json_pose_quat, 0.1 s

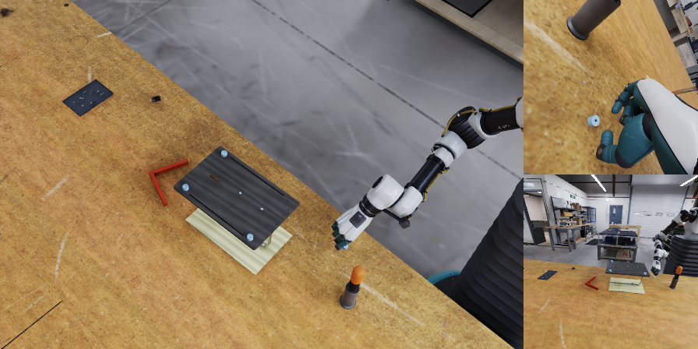R 356 -463 30, 1 -24 -97, 100 1 1, 16, tips 17 25 106, 17 68 108, 6 43 74, -10 40 66, -21 39 59. Base. Camera 1277 -48 1703, -45 -37 -81, -69 73 5
{"arm": {"position": [0.356, -0.463, 0.030], "rotation": [0.090, 0.698, 0.705, -0.083], "gripper": 0.016, "thumb": [0.017, 0.025, 0.106], "index": [0.017, 0.068, 0.108], "middle": [0.006, 0.043, 0.074], "ring": [-0.010, 0.040, 0.066], "little": [-0.021, 0.039, 0.059]}, "base": [0.000, 0.000, 0.000]}

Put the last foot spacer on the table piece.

{"arm": {"position": [0.355, -0.463, 0.025], "rotation": [0.147, 0.689, 0.696, -0.139], "index": [0.017, 0.069, 0.108], "ring": [-0.010, 0.040, 0.065], "little": [-0.021, 0.039, 0.060]}}
